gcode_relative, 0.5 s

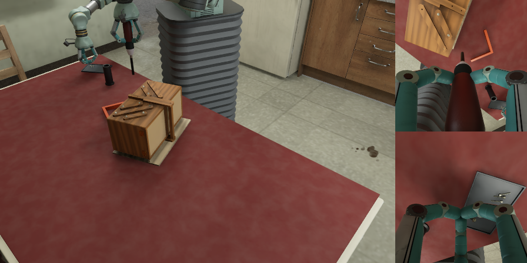R 587 -184 60, 2 14 -99, -71 -69 -11, 0, tips 0 -9 131, 7 3 132, -7 4 132. L 429 326 348, 2 4 -100, 99 17 2, 25, tips 0 23 132, 18 -9 132, -17 -9 132. Base. Camera 634 1547 835, -29 -74 -61, -93 37 -1

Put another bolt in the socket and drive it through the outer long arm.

T1 G91 G1 X-24.7 Y57.2 Z23.7 A6.1 B12.1 C-14.1 S0.4
T2 G91 G1 X18.7 Y-96.8 Z-11.1 A-0.4 B0.5 C0.0 S10.4
